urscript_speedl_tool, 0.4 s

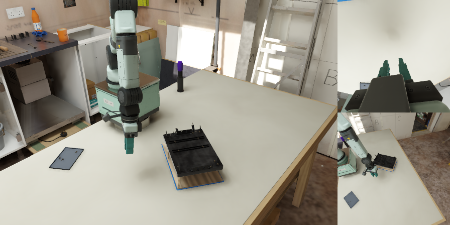R -182 709 955, -10 98 -15, 27 -11 -95, 28. Camera 838, -2 50 87, 100 3 0

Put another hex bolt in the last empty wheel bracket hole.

speedl(in_tool([-0.192, -0.131, 0.047, -0.01, -0.12, -0.45]), a=5)
rq_move(179)
